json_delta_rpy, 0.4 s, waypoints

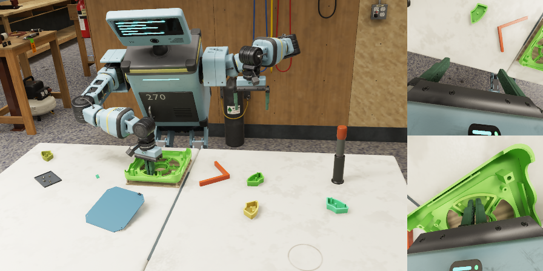R 500 6 31, -1 1 -100, -37 -93 0, 5. L 373 420 274, 0 0 -100, 0 -100 0, 110. Base. Camera 1893 494 868, -89 -16 -42, -15 99 -7

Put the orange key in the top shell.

{"right": {"position": {"x": 0.0, "y": -1.1, "z": -1.0}, "rotation": {"roll": 0.0, "pitch": -0.1, "yaw": 0.0}, "grip": 0.15}, "left": {"position": {"x": 0.2, "y": -0.2, "z": 0.1}}, "base": {"forward": -0.1, "left": -0.2, "turn_left": 0.0}}
